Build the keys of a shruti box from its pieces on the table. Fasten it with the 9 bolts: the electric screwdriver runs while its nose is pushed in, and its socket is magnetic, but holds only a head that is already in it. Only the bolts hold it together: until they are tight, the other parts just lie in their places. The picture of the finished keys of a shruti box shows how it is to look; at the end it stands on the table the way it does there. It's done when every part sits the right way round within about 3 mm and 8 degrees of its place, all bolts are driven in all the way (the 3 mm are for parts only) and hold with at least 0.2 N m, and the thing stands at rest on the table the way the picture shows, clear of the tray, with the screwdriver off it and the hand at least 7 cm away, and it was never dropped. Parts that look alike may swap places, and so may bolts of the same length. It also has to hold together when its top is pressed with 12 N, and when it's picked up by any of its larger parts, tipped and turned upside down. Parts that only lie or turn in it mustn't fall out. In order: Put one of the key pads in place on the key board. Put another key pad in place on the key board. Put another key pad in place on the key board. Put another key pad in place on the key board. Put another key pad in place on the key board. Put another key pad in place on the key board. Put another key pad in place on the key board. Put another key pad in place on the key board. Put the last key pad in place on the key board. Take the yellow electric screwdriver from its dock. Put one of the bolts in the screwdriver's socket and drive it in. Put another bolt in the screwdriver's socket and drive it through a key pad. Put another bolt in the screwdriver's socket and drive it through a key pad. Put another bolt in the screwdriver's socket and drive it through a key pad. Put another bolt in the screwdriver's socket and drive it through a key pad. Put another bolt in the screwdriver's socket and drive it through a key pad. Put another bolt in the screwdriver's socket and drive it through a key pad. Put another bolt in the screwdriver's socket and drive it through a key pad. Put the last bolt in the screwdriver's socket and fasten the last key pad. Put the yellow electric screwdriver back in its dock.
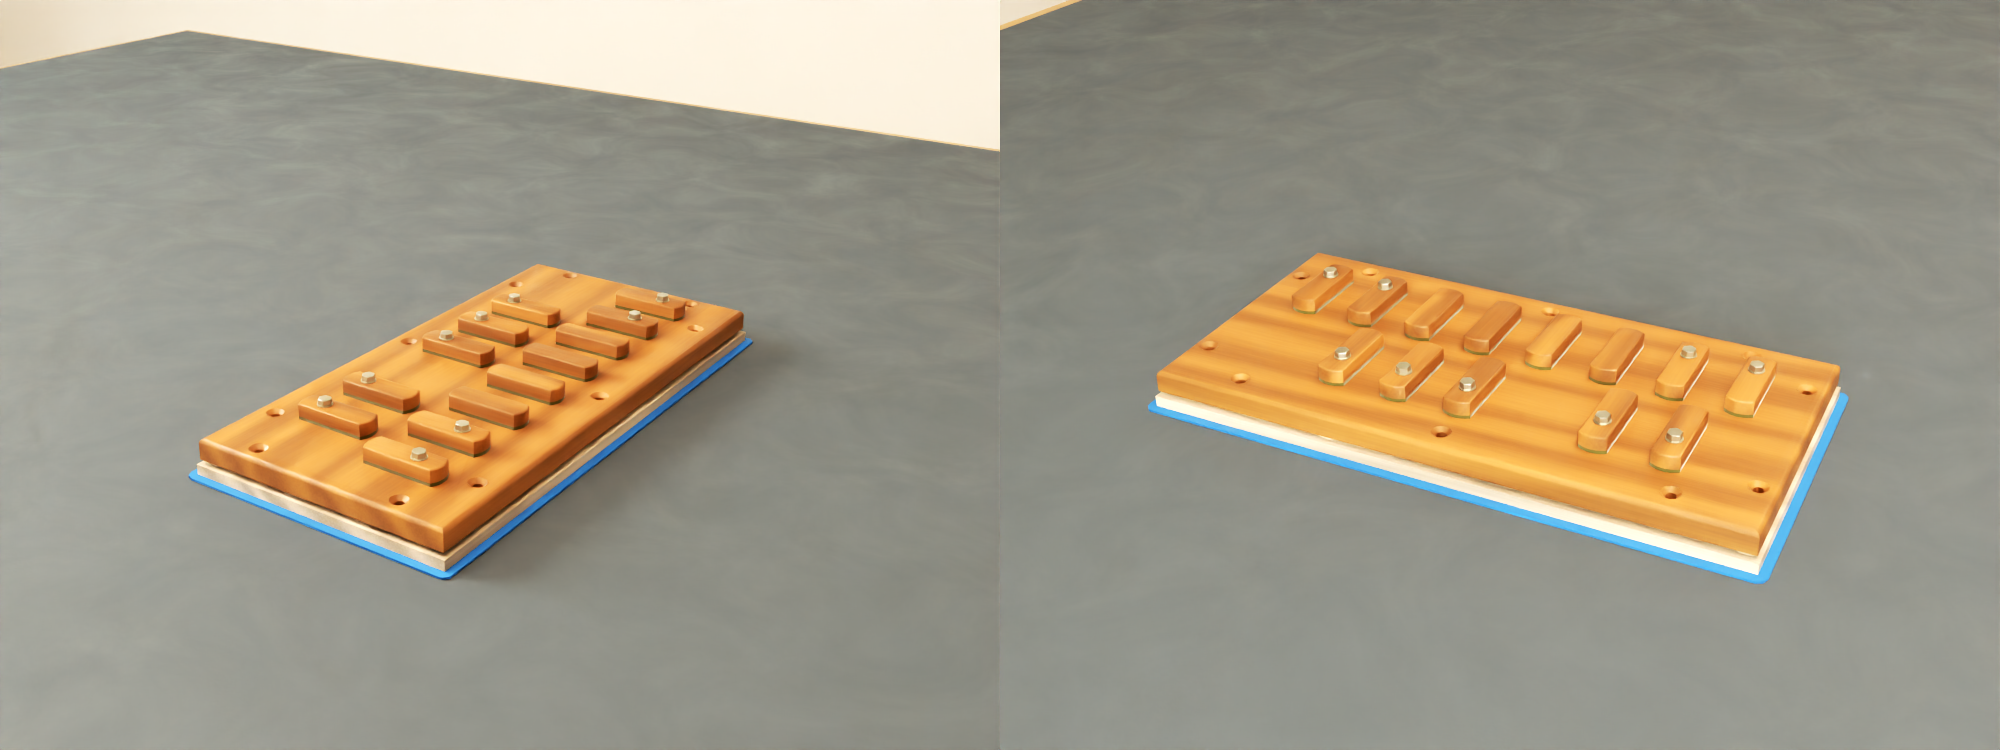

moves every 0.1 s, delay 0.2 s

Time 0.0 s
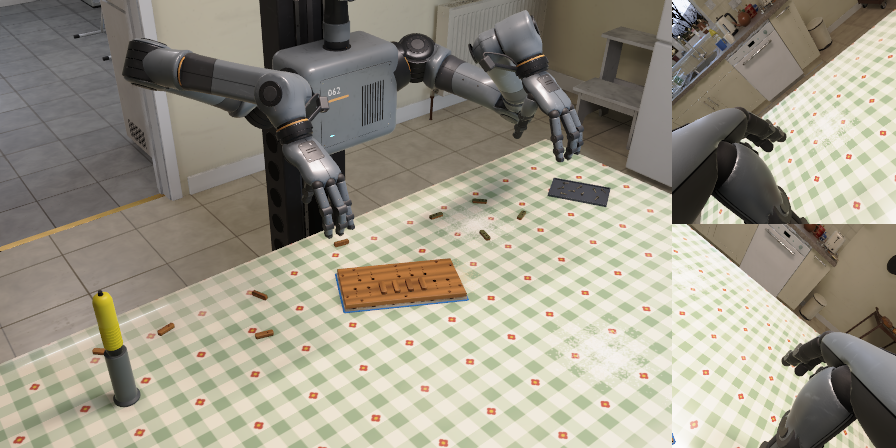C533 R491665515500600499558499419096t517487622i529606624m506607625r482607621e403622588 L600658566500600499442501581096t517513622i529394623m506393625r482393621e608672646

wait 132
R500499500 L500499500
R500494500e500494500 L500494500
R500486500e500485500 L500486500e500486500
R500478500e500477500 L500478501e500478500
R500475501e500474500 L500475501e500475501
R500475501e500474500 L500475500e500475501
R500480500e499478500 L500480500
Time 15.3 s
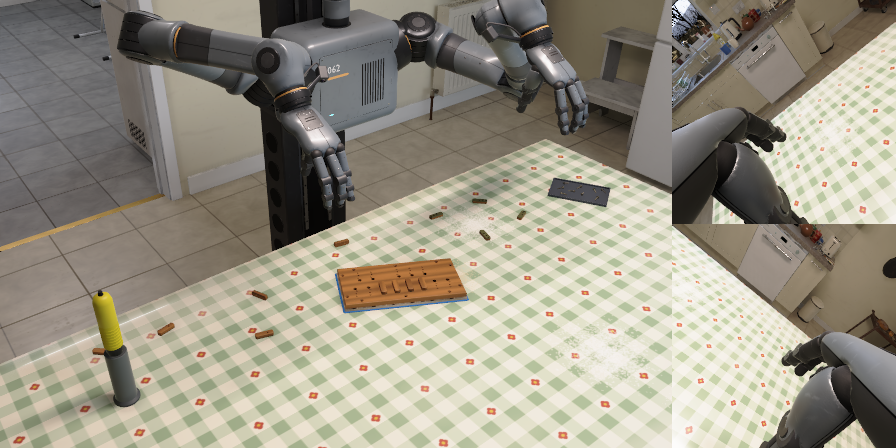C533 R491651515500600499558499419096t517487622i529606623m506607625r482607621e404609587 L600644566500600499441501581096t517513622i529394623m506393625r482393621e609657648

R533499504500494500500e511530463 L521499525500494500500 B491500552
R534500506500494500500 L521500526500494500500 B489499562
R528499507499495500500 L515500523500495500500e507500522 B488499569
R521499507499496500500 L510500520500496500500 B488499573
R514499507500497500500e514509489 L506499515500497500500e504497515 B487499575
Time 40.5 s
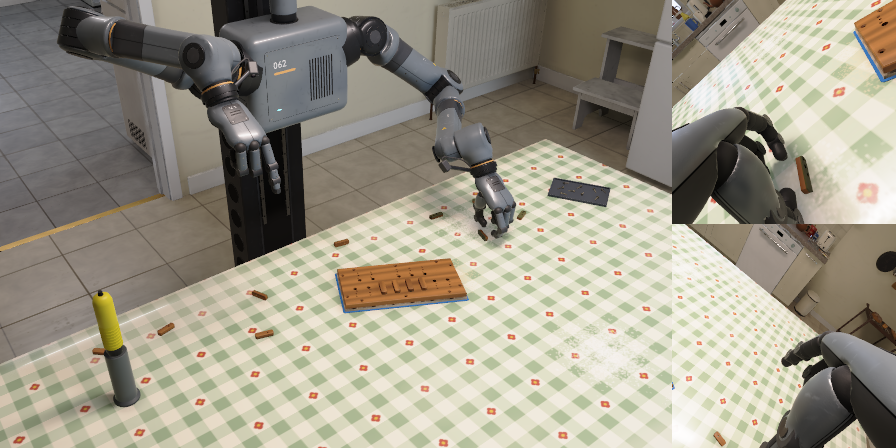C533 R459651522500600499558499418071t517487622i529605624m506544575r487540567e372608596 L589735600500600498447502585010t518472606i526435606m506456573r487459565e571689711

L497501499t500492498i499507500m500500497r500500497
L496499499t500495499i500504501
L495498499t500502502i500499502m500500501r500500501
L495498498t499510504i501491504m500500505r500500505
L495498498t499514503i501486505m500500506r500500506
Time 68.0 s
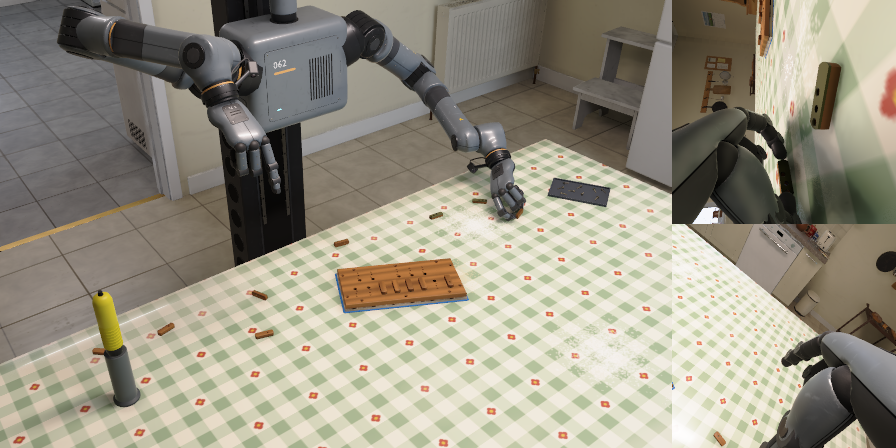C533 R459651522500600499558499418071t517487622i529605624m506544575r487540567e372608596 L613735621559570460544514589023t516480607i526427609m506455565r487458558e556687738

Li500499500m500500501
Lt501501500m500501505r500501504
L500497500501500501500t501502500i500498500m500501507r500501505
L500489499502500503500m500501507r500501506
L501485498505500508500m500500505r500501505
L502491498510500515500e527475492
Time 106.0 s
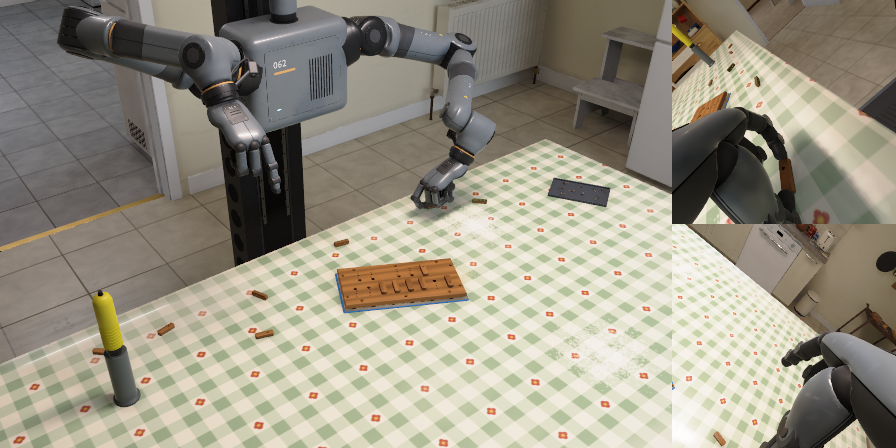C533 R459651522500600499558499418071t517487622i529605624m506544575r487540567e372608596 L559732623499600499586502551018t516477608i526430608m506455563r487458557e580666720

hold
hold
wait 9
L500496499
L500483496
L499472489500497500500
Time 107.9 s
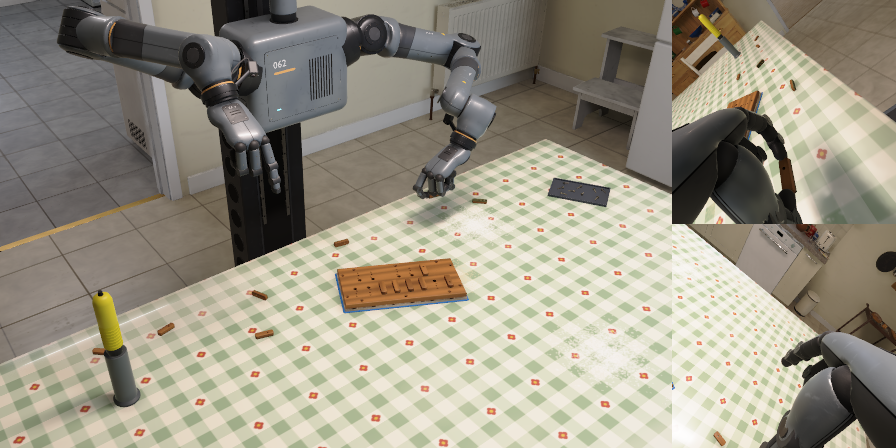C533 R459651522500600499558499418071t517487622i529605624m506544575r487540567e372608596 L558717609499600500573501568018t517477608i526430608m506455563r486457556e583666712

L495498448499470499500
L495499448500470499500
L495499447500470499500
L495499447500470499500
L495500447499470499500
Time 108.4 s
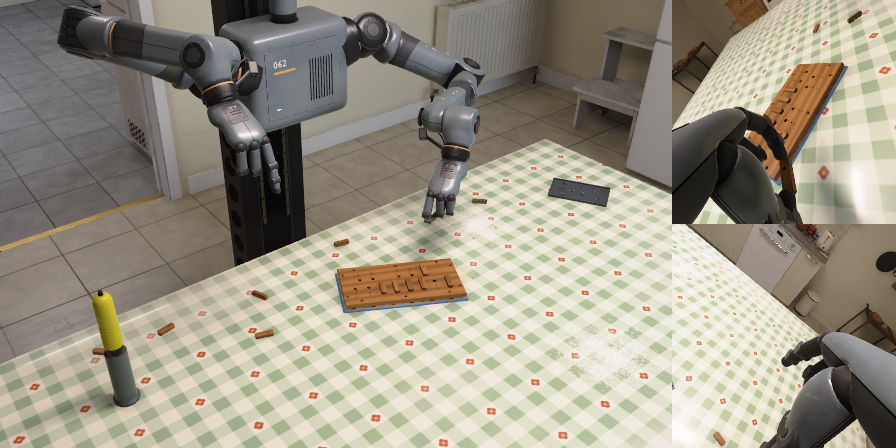C533 R459651522500600499558499418071t517487622i529605624m506544575r487540567e372608596 L555716582499600502527499596018t517477608i526430608m506455563r486457556e581677690

L494502448499470499500
L494506450500472499500
L496516454500476499500
L498526462500482499500
L499531476500490499500
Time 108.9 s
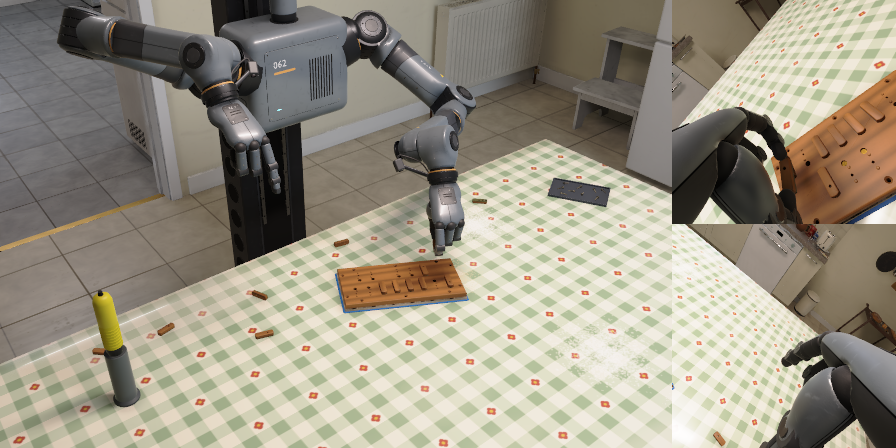C533 R459651522500600499558499418071t517487622i529605624m506544575r487540567e372608596 L552719555498600502476497597018t517477608i526430608m506455563r486457556e569683663

L500527489
L501516498499500499500
hold
hold
hold
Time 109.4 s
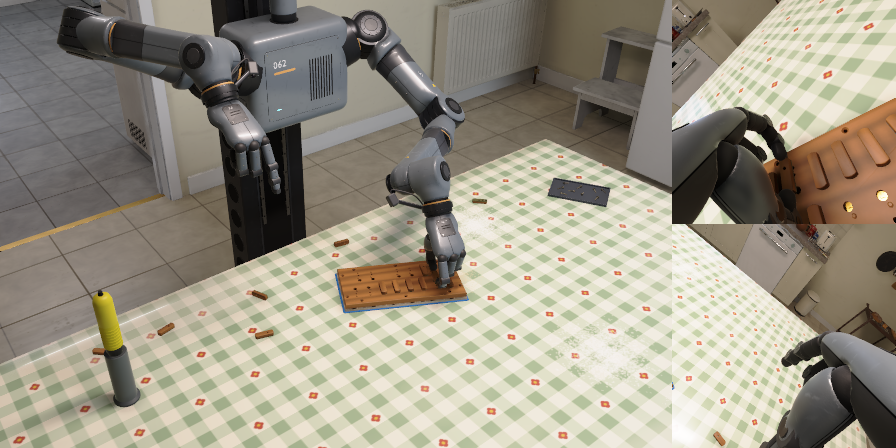C533 R459651522500600499558499418071t517487622i529605624m506544575r487540567e372608596 L552729549499600502467498594018t517477608i526430608m506455563r486457556e564686657

hold
hold
hold
L500500500
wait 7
L500501500
L500504500500499500500
L500506500
L500506500500499500500
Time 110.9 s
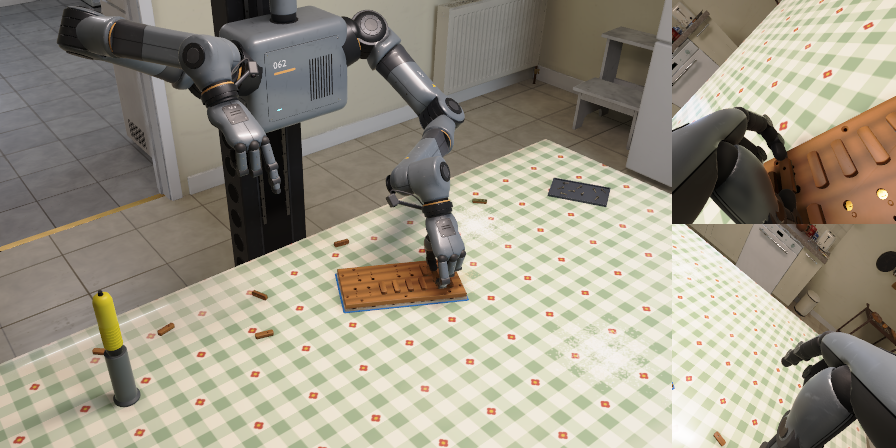C533 R459651522500600499558499418071t517487622i529605624m506544575r487540567e372608596 L552730549499600502467498594018t517477608i526430608m506455563r486457556e563686657

L500504500
L500503500
L500502500
L500502500
hold
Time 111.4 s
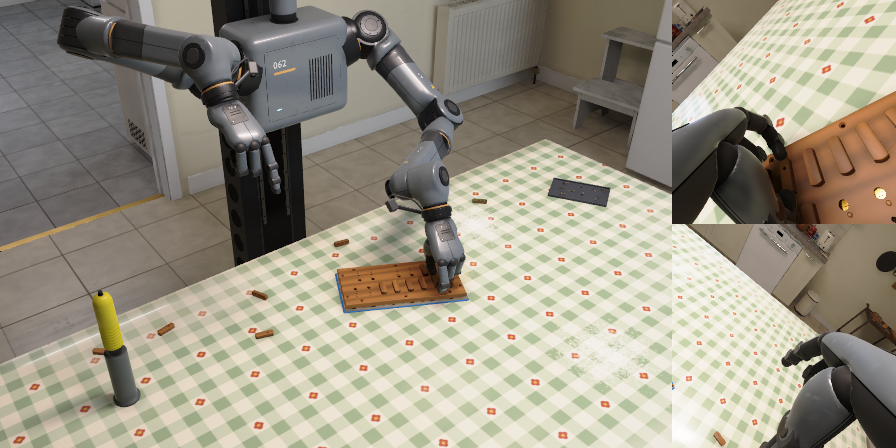C533 R459651522500600499558499418071t517487622i529605624m506544575r487540567e372608596 L552732549499600502466498594018t517477608i526430608m506455563r486457556e563687657

hold
hold
hold
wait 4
L500501500
hold
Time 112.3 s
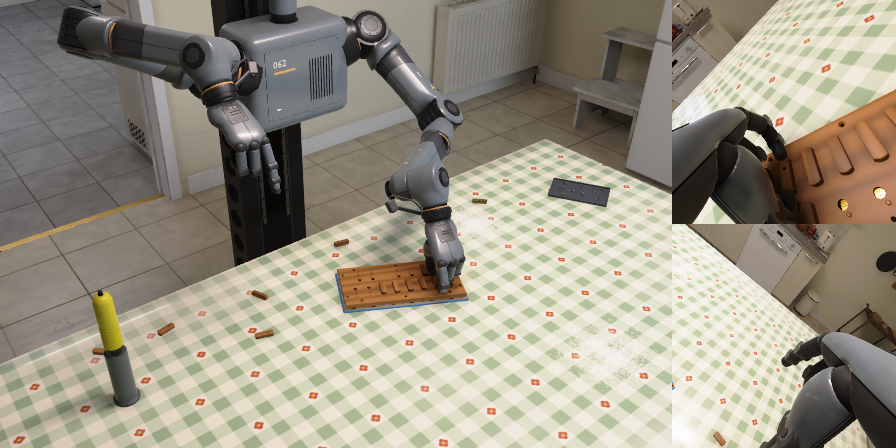C533 R459651522500600499558499418071t517487622i529605624m506544575r487540567e372608596 L552732549499600502466498594018t517477608i526430608m506455563r486457556e563687657

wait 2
Lt502492497i499507498
Lt501497499i500503499
Lt500501500i500499500
hold
Lt500502500i500498500
Lt500503500i500497500
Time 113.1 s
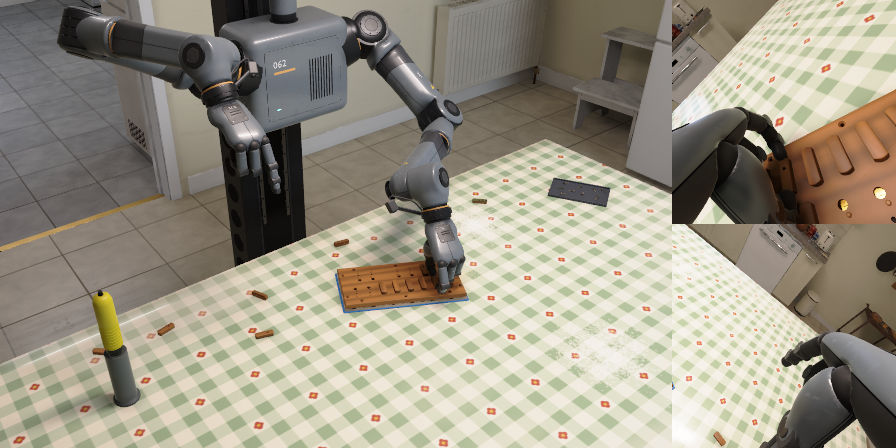C533 R459651522500600499558499418071t517487622i529605624m506544575r487540567e372608596 L552733549499600502466498594019t517478608i526430608m506455563r486457556e563687657

Lt500504500i500495501
Li500497501m500501503r500501503
Li500498501m500502507r500501505
Lm500502507r500500506
Lt501501500m500501507r500501505
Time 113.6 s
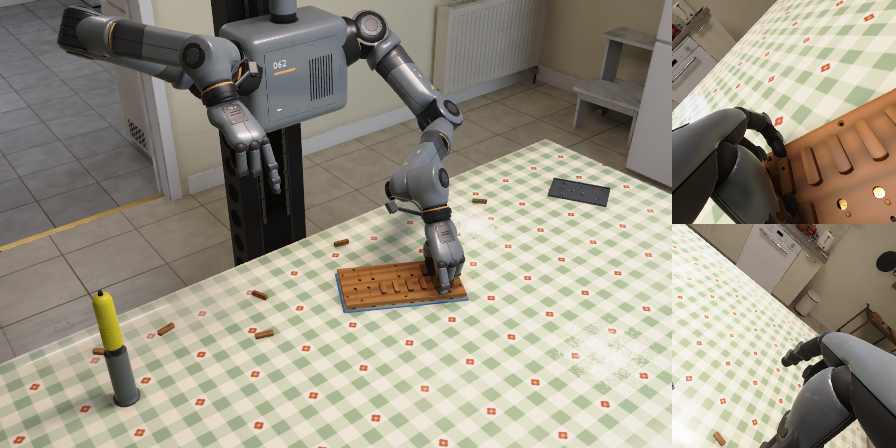C533 R459651522500600499558499418071t517487622i529605624m506544575r487540567e372608596 L551733549499600502466498594024t517482608i526426609m506456566r487458558e563687657

Lm500499505r500501505
Lm500499504r500501504
Lr500501503
hold
hold
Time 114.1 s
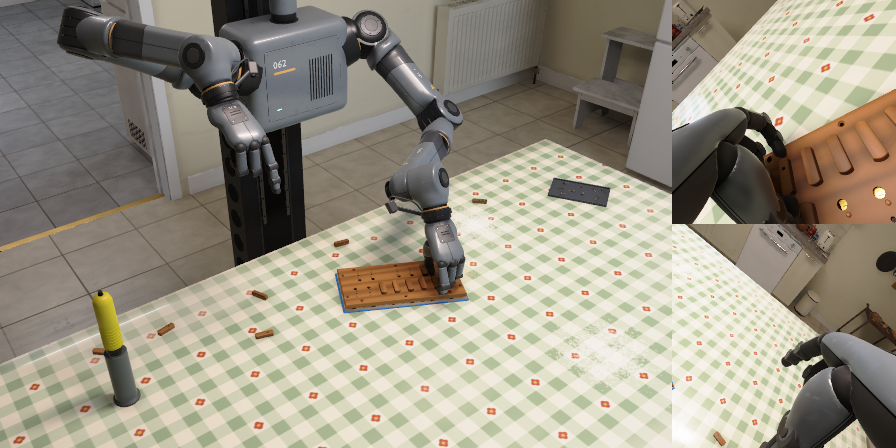C533 R459651522500600499558499418071t517487622i529605624m506544575r487540567e372608596 L552733549499600502466498594025t517483608i527425609m506456574r487460566e563687657

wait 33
L501494502
L502482504
L504471509500502500500
L507463516500507500500e520487513
L511465526500513500500i500499500
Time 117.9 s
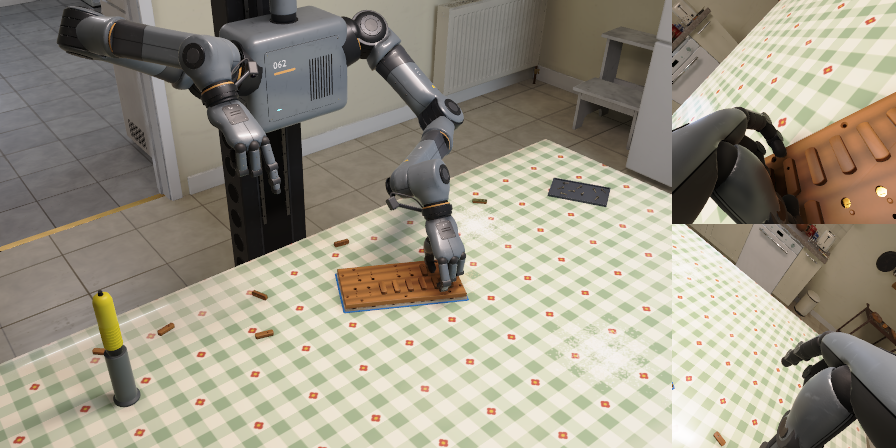C533 R459651522500600499558499418071t517487622i529605624m506544575r487540567e372608596 L552728550499600502466498594025t517483608i527425609m506456574r487460566e565686659

L515474535500520500500
L517485541500526500500t500501500
L519494544500529501500
L519499546500530501500i500499500
L520501546500531501500
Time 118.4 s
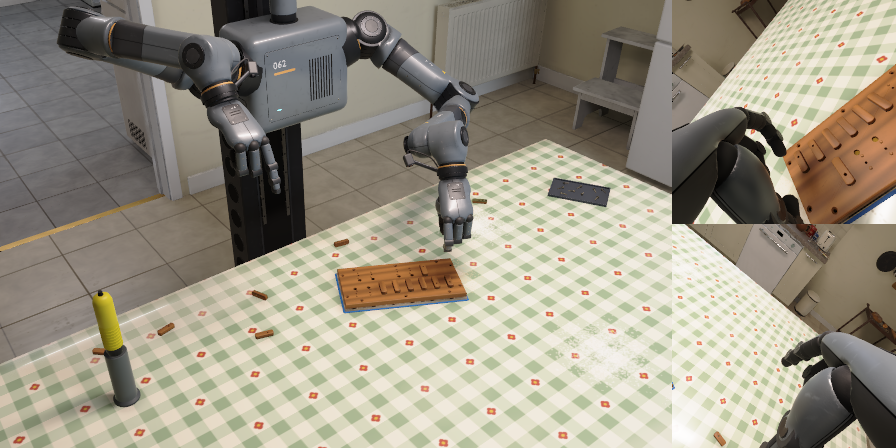C533 R459651522500600499558499418071t517487622i529605624m506544575r487540567e372608596 L560714566501600500500500600026t517483608i527425609m506456574r487460566e578679678

L521501546501531501500
L520502545501531501500
L519502545500531501500t500501500i500499500
L519502545500531501500
L520500546501531501500
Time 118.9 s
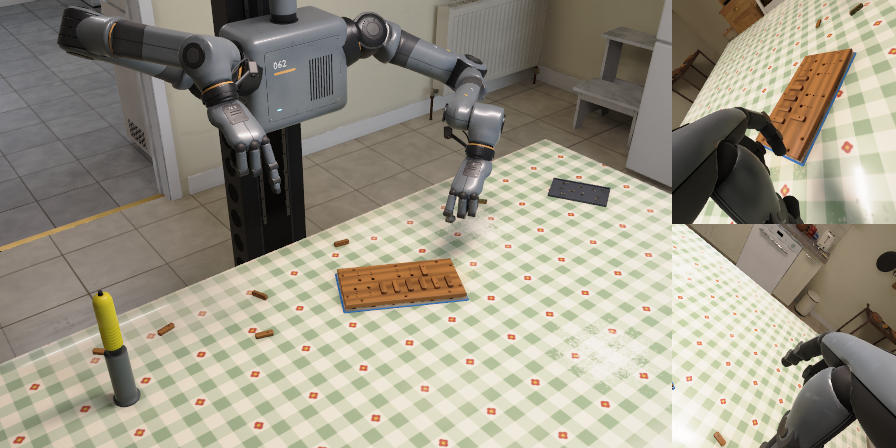C533 R459651522500600499558499418071t517487622i529605624m506544575r487540567e372608596 L570715589501600500554500584027t517483608i527424609m506456574r487460566e584669699

L521499547501530501500
L521499547501530502500t500501500
L521500547501531502500
L521503546501531501500i500499500
L521509545501528501500
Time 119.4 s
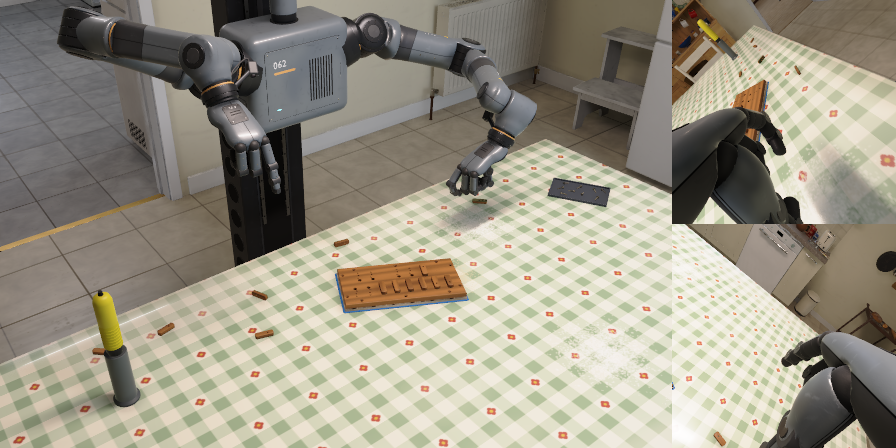C533 R459651522500600499558499418071t517487622i529605624m506544575r487540567e372608596 L581714613499600499591501543028t517485608i527423609m506456574r487460566e585663708

L518519540501523501500
L512532529501516501500
L507538518501508500500
L505536510501503500500
L503525505
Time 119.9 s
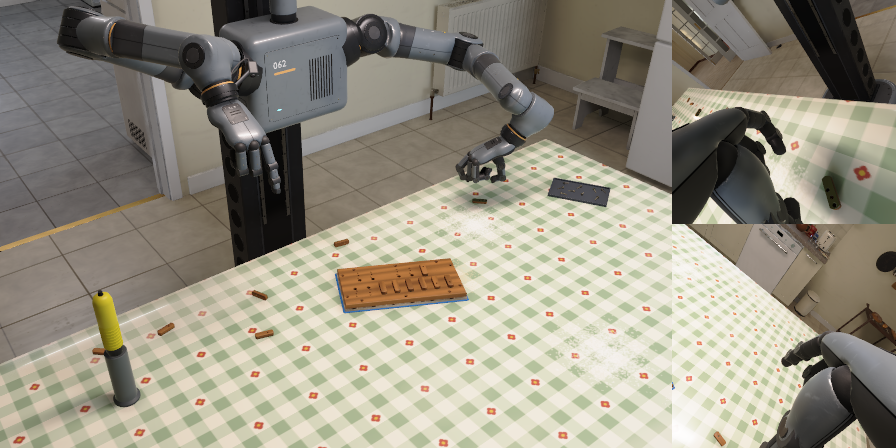C533 R459651523500600499558499418071t517487622i529605624m506544575r487540567e372608596 L589724632498600499600502503029t517485608i527422609m506456574r487460566e583665712

L501512502
hold
L500500500
hold
hold
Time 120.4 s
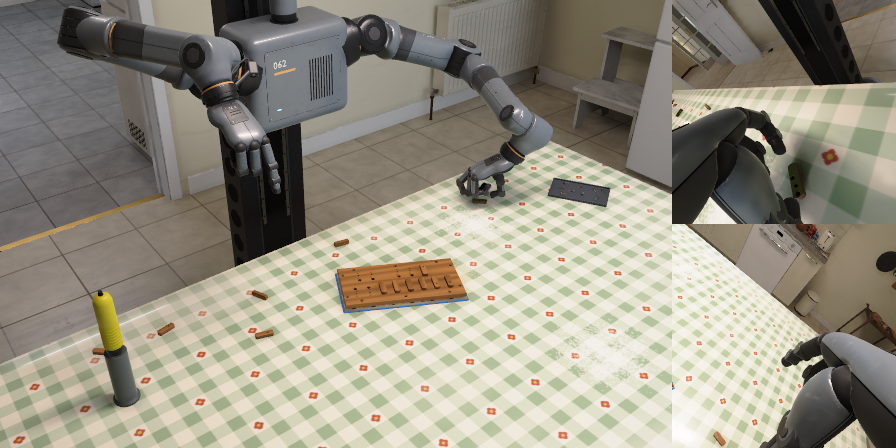C533 R459651522500600499558499418071t517487622i529605624m506544575r487540567e372608596 L590733634498600500600502501029t517485608i527422609m506456574r487460566e583667712

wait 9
L500501500
L500503500
L499505500
L499506500
L499506501
L500505501
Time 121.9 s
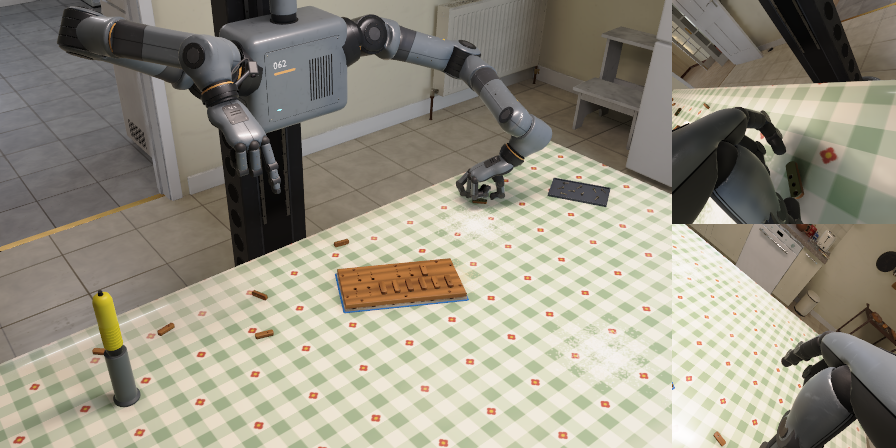C533 R459651522500600499558499418071t517487622i529605624m506544575r487540567e372608596 L590735634498600500600502502029t517485608i527422609m506456574r487460566e582668712

L500505500
L500506500
L500506500
L500506500
L500500500
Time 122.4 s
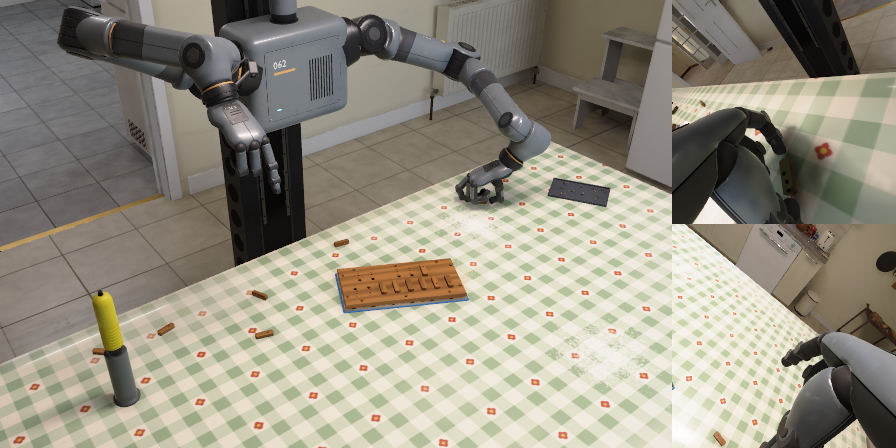C533 R459651522500600499558499418071t517487622i529605624m506544575r487540567e372608596 L590738634498600500600502501029t517485608i527422609m506456574r487460566e582669711

hold
hold
hold
hold
hold
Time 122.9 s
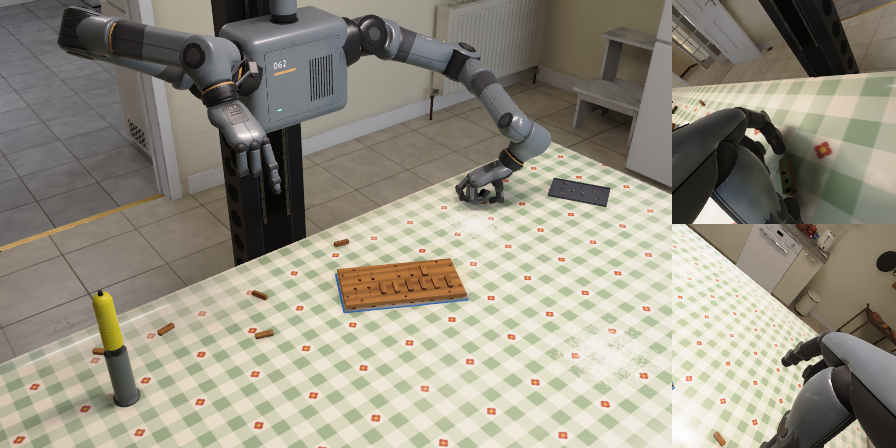C533 R459651522500600499558499418071t517487622i529605624m506544575r487540567e372608596 L590738634498600500600502501029t518485608i527422609m506456574r487460566e582669711

hold
Li500501500
L500500501t500499500
Lt500496500i500504500m500500498r500500498
Lm500500497r500500497
Lt500496499i500504499
Lt500496499i500503499m500500497r500500497
Li500503499m500500497r500500497
Lt500497500m500500497
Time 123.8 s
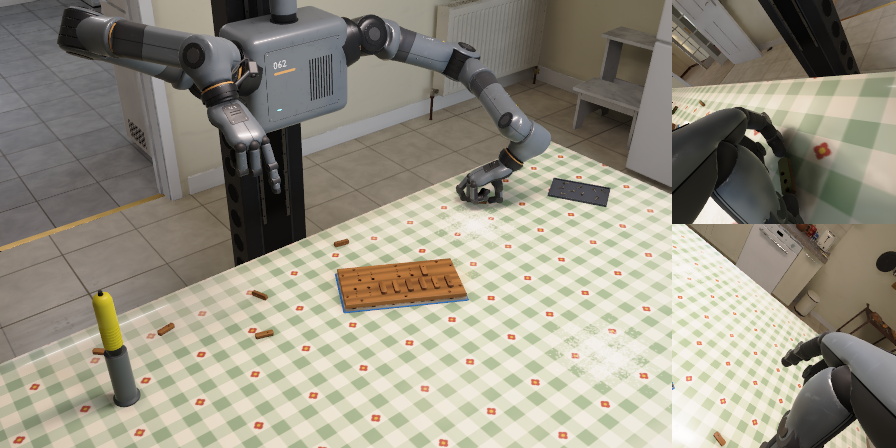C533 R459651522500600499558499418071t517487622i529605624m506544575r487540567e372608596 L590738634498600500600502501023t517481607i526426608m506456572r487460564e582669712

Li500502500m500500497r500500497
Lt500498500i500502500m500500497r500499498
Lt500498500i500503500m500500497r500499498
L500498500497500500500t500497500
L501495501492500501500i500503500m500499499r500499499
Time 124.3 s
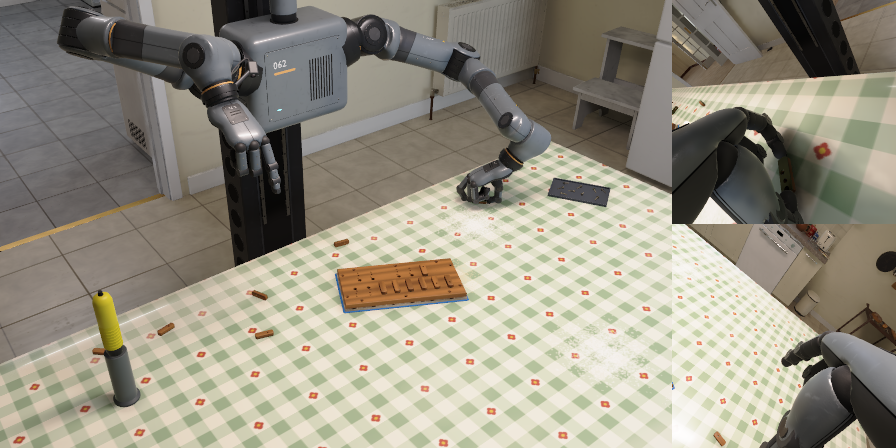C533 R459651522500600499558499418071t517487622i529605624m506544575r487540567e372608596 L590738634498600500600502501020t517478607i526428608m506456567r487459559e582669712

L501494502487500502500t500496499r500499499
L501496503483500503500i500503500
L501497503482500503500i500503499
L500498503481500503500i500504499
L500499502481500503500t501497499
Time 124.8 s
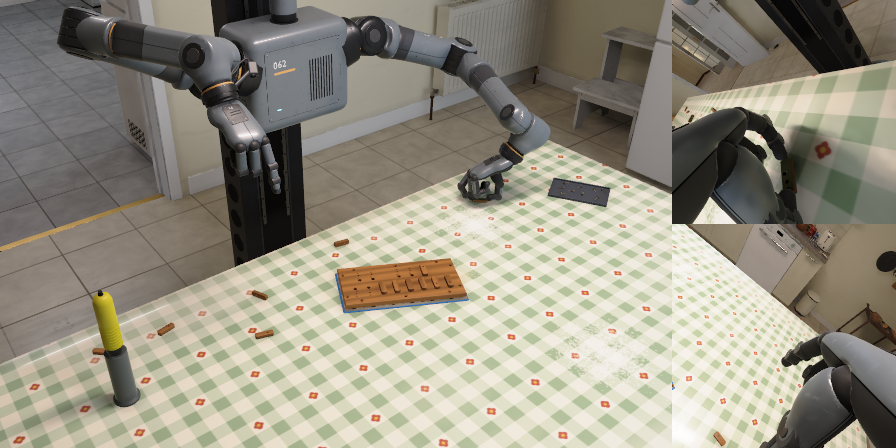C533 R459651522500600499558499418071t517487622i529605624m506544575r487540567e372608596 L590735634495598479600506501018t517477607i526429609m506455565r487458558e580667721

L500500503481500503500
L500500503481500504500t501496499
L500501502481500504500
L500502502481500503500
L500503502482500503500
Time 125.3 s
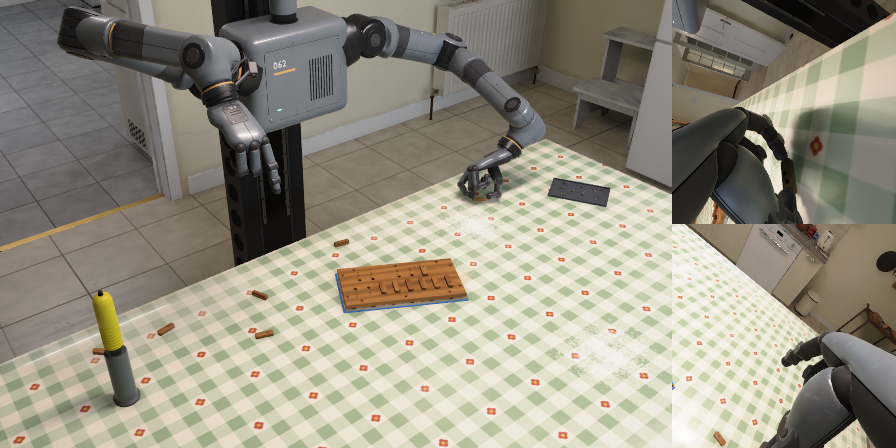C533 R459651522500600499558499418071t517487622i529605624m506544575r487540567e372608596 L590733634489584446599512498018t517477607i526430609m506455565r487458558e574670730

L500503502487500502500
L500503501
L501503502
L501504503
L501504504e501497501
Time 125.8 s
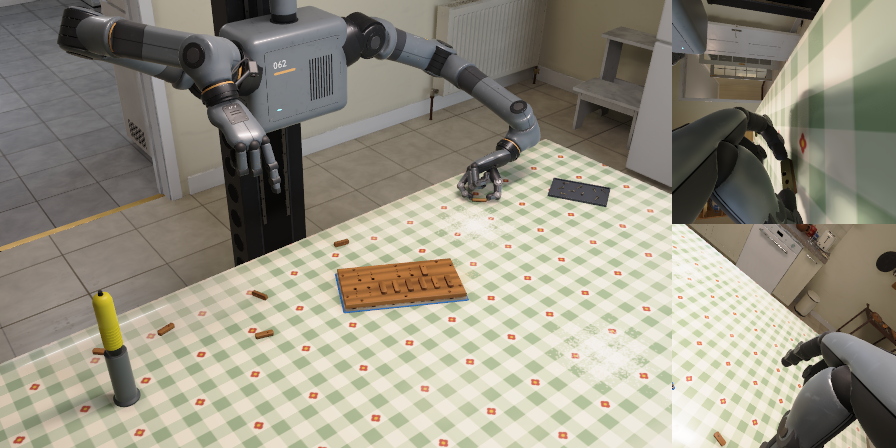C533 R459651522500600499558499418071t517487622i529605624m506544575r487540567e372608596 L590734635487569429599514495018t517477607i526430609m506455565r487458558e570675733

L501503505
L501502504
L501501504
Lt501498500i500502499
Lt499500500i500500499
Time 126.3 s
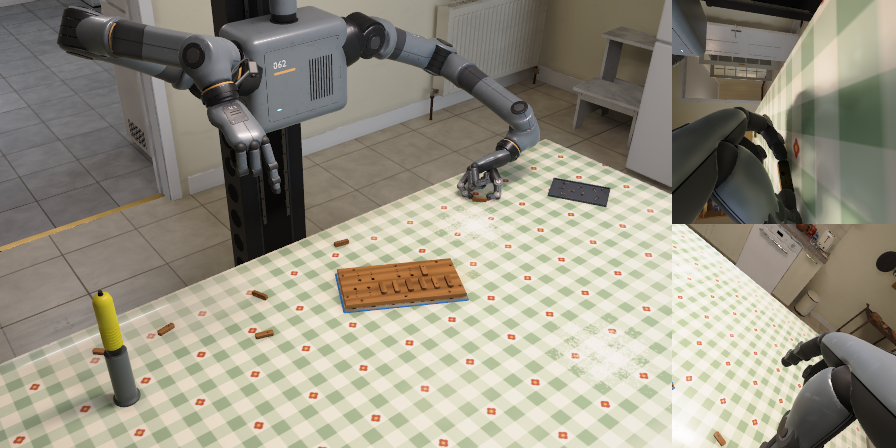C533 R459651522500600499558499418071t517487622i529605624m506544575r487540567e372608596 L590735637487569429599514495018t517477607i526429609m506455565r487458558e570673734

Lt500501500i500499500
Lt500502500i500498500
Lt500503500i500497501
Lt500504500i500495501
Lt500504500i501494501
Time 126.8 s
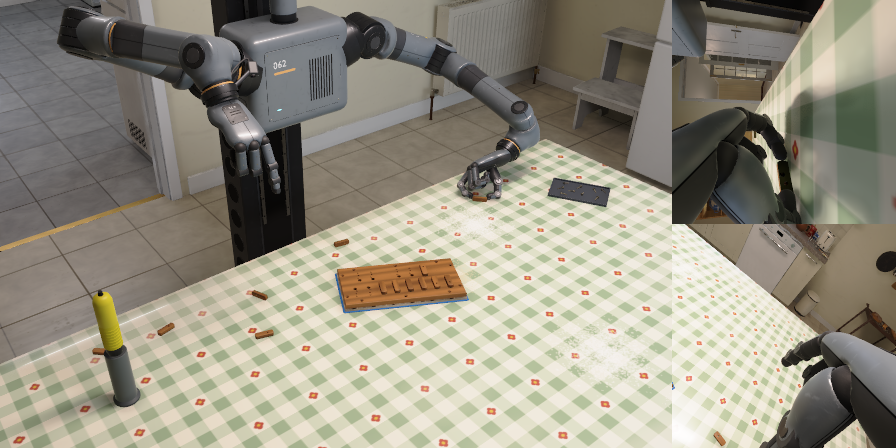C533 R459651522500600499558499418071t517487622i529605624m506544575r487540567e372608596 L590735637487570429599514495020t517478607i526429608m506455565r487458558e570673734

Li500494500
Li500495500
hold
L499496500502500500500t500503501i500495501m500501504r500501504
L499489500505500499500m500501507r500501505
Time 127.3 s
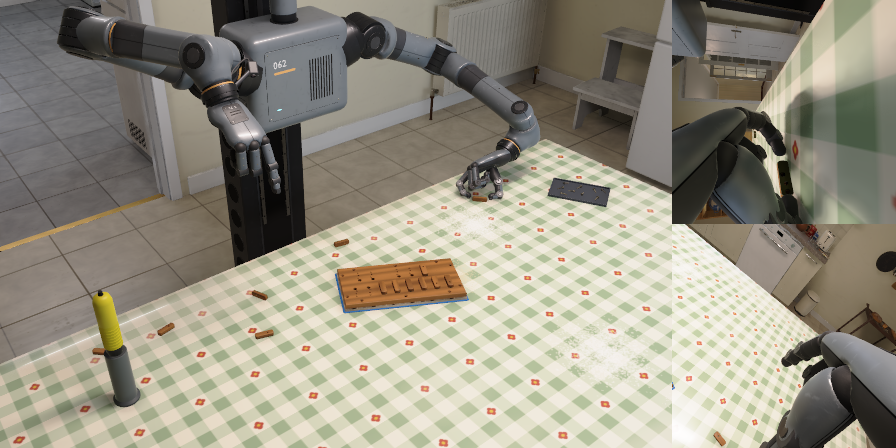C533 R459651522500600499558499418071t517487622i529605624m506544575r487540567e372608596 L590735638487570429599514495027t517482607i527422609m506455565r487458558e570673734

L500487498511500498500i500499500m500501507r500502506
L500491497520500497500t501501500i500503500m500500505r500501505
L499495496525500496500m500500503
L499497496527500495500i500502500r500500502
L499498496528500495500
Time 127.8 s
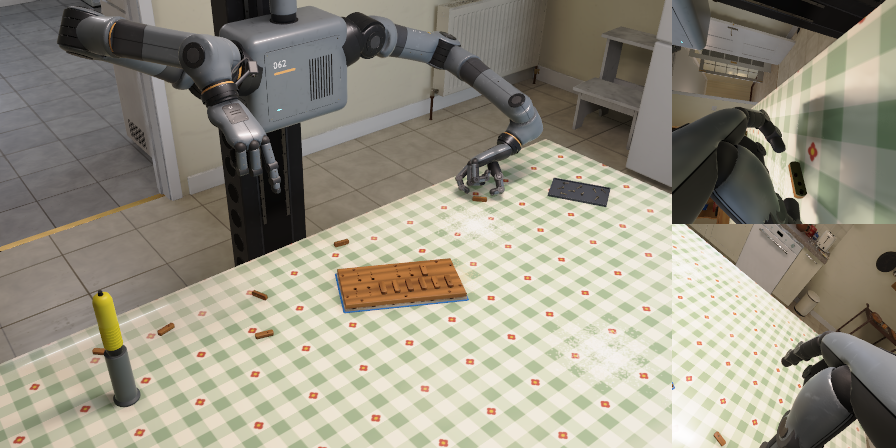C533 R459651523500600499558499418071t517487622i529605624m506544575r487540567e372608596 L590731637489584447599511498030t517485608i527421609m506456573r487460565e575666731

L499498496527500495500r500500501
L499498496525500496500
L500498497521500496500
L500499498513500497500
L500499499505500499500
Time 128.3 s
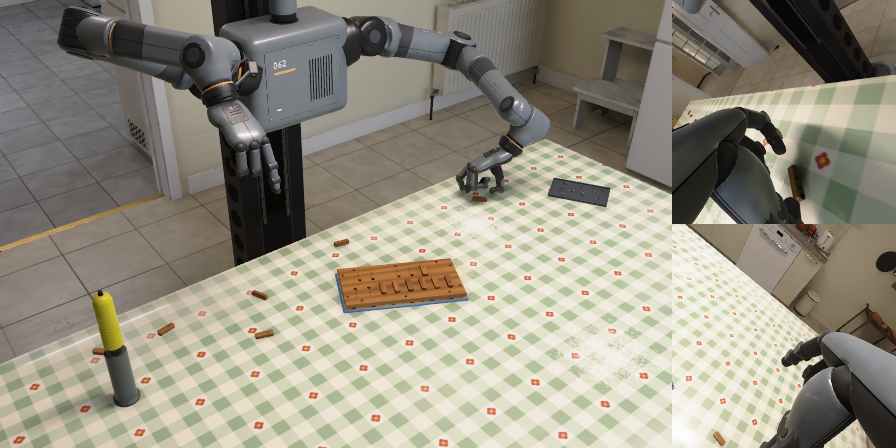C533 R459651522500600499558499418071t517487622i529605624m506544575r487540567e372608596 L590732637497600492600503501029t518485608i527422609m506456574r487460567e582665716

hold
hold
hold
hold
hold
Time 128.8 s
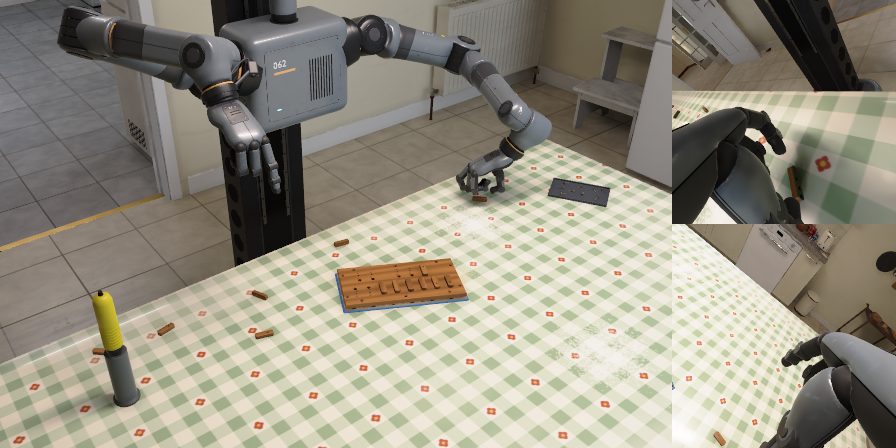C533 R459651522500600499558499418071t517487622i529605624m506544575r487540567e372608596 L590732637499600500600501501029t518485608i527422609m506456574r487460567e582666714

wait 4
Lt500499500i500501500
L499501498500499500500t500495500i500505500
L498503494500497500500
L498504491500496500500t500490500i499510500
L499505491500496500500t500497499i500502499
L499507493500497501500t500494498i499507497m500500498r500500498
L500510495t501487496i499513494m500500497r500500497
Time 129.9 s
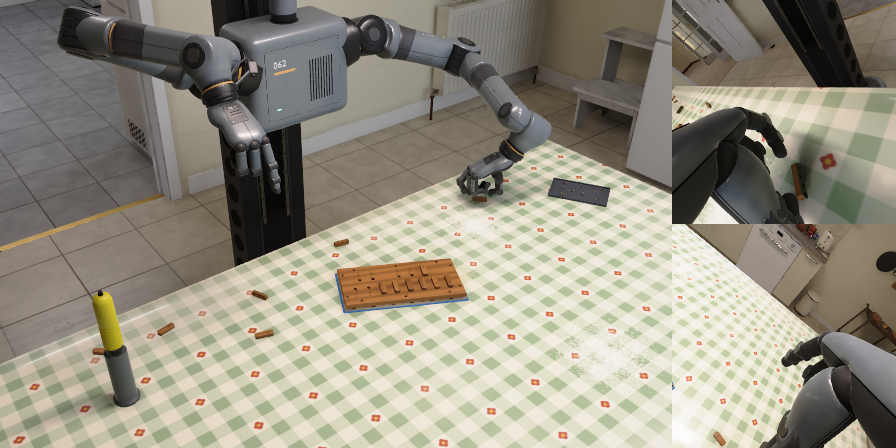C533 R459651522500600499558499418071t517487622i529605624m506544575r487540567e372608596 L590733634499600500600501505019t518478608i526429609m506456574r487460567e582668713

L500509498500499500500t502481493i499518491
L500506500t502482494i499515493m500500497r500500497
L500503502t501487496i499510497m500500497r500500497
L500500504t500494498i499505501m500500497
L500499505t500497499i500503501m500500499
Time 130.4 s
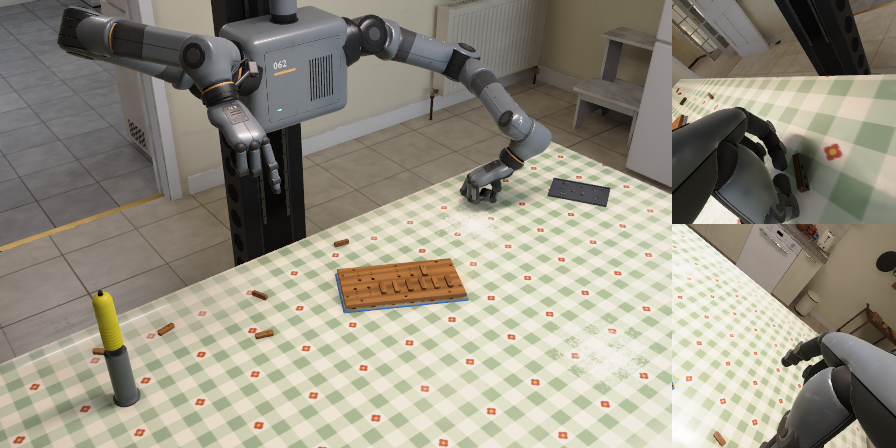C533 R459651522500600499558499418071t517487622i529605624m506544575r487540567e372608596 L590737632498600501600502508000t519460602i525446601m506456571r487460563e582670711

L501498505t499503502i500499502m500500502r500500502
L501498505t499513505i501488505m500500505r500500505
L501498506t499514505i501488505m500500506r500500505
L501498506t499510503i501491503
L501498506t499507501i500495501
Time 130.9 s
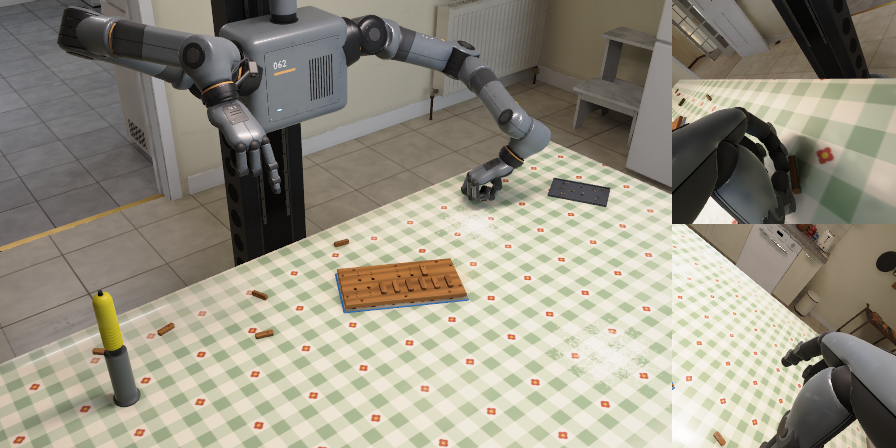C533 R459651522500600499558499418071t517487622i529605624m506544575r487540567e372608596 L590736635498600500600502508000t518465606i525441607m506456572r487460565e582668714

L500497505t500505500i501495500
L500497503t500505501i500496500
L500495503500502500500t500505500i500495500
L500493504500505500500t500509500i501491500
L500494504500506500500t500509500i501491500
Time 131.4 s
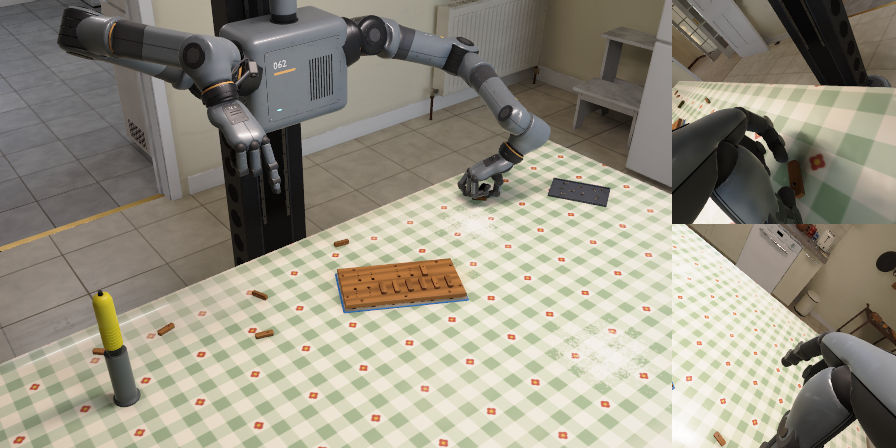C533 R459651522500600499558499418071t517487622i529605624m506544575r487540567e372608596 L590735638498600500600502508016t517476608i526431609m506456575r487460567e582667716

hold
hold
hold
hold
hold
hold
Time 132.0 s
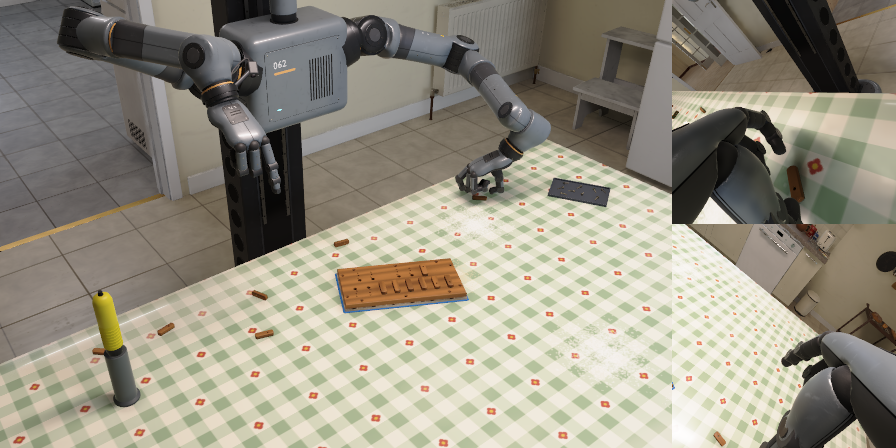C533 R459651522500600499558499418071t517487622i529605624m506544575r487540567e372608596 L590733639498600501600502502030t517485608i527422609m506456575r487460567e582666716

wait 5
L500501500
L500503499
L500504499
L501505500e501498499
L501505500
L500505500
L499505500
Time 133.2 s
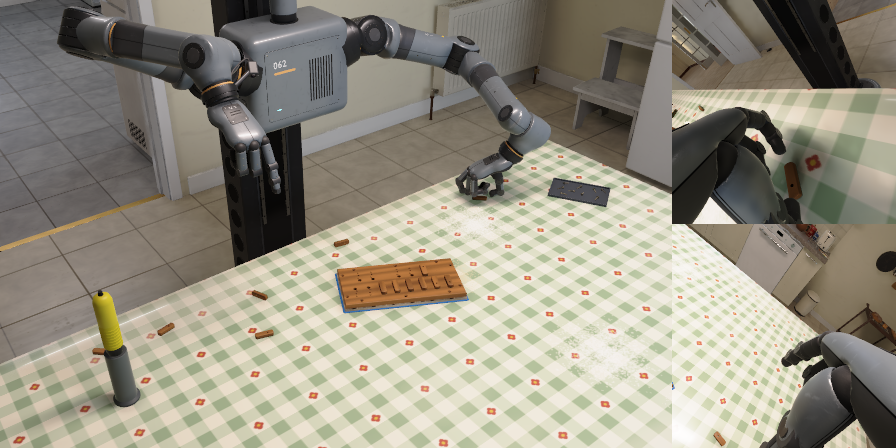C533 R459651522500600499558499418071t517487622i529605624m506544575r487540567e372608596 L590735638498600500600502502030t517485608i527422609m506456575r487460567e582666715

L499505501
L500505500
L500505500
L500504500
L500500500
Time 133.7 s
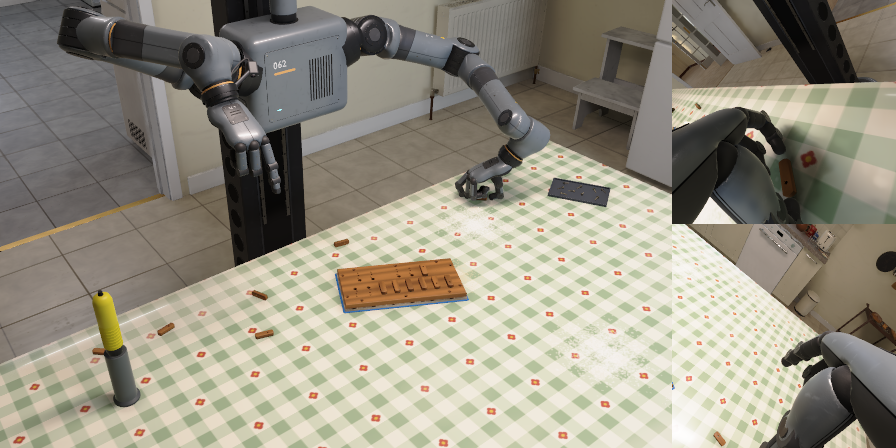C533 R459651522500600499558499418071t517487622i529605624m506544575r487540567e372608596 L590738638498600500600502502029t517485608i527422609m506456575r487460567e582667715

hold
L500500500
hold
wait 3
Lt500499500i500501501
Li500501500
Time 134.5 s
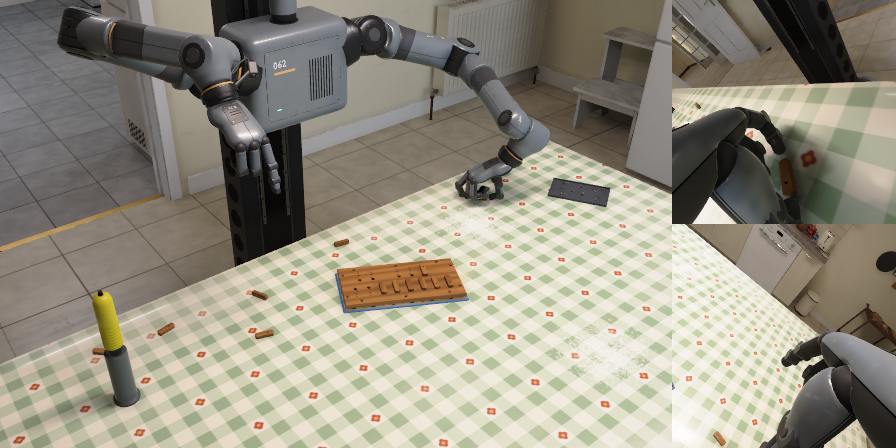C533 R459651522500600499558499418071t517487622i529605624m506544575r487540567e372608596 L590738638498600501600502502029t517485608i527423609m506456575r487460567e582667715

L500501500t500496499i500504499m500500498r500500499
Lt500492499i499508498m500500497r500500497
Lt501488498i499511497
Lt501489498i499510498m500500497r500500497
Lt501491498i500508498m500500497r500500497
Lm500500497r500500497
Lt501491498i499508498m500500497r500500497
L500499501t501490497i499509497m500500497r500500497
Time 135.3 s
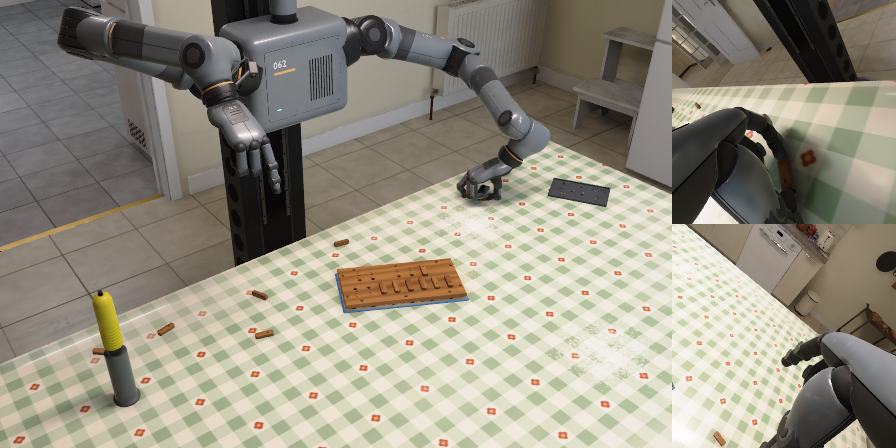C533 R459651522500600499558499418071t517487622i529605624m506544575r487540567e372608596 L590738638498600500600502502018t517478607i526430608m506456570r487460562e582667715

L500497501i499510497m500500497
L500494500t501490497m500500497r500499498
L500490500t502490497m500500497r500499498
L500489500
L500489500m500499498r500499499
